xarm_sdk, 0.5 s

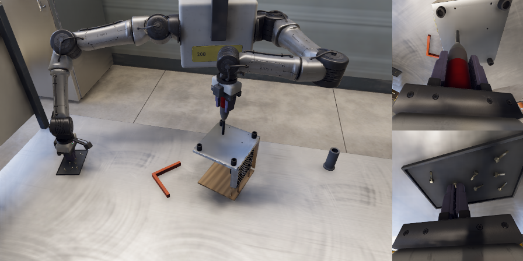R 291 -646 16, -1 -7 -100, 99 -11 0, 2. L 385 -3 325, 0 -1 -100, 79 61 0, 34. Base. Camera 1281 -155 960, -77 4 -64, 6 100 -1
right.set_servo_cartesian([290.7, -646.2, 16.3, -179.9, 3.9, 83.7])
right.set_gripper_position(16)
left.set_servo_cartesian([385.5, -3.0, 325.4, -179.9, 0.3, 127.4])
left.set_gripper_position(304)
base.move(0.0, 0.0, 0.0)

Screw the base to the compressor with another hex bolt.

right.set_servo_cartesian([289.6, -646.1, 15.2, -179.8, 4.0, 83.8])
right.set_gripper_position(0)
left.set_servo_cartesian([384.7, -3.6, 321.4, -180.0, 0.5, 127.4])
left.set_gripper_position(0)
